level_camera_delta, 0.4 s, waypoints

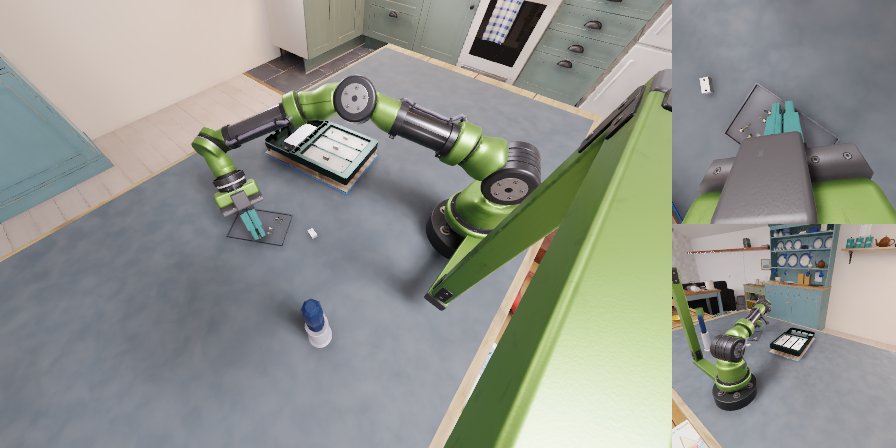R -195 511 308, 31 82 -48, -84 0 -54, 6. Camera 533, 0 84 55, 100 0 0

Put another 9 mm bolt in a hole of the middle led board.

R502465510501505500499
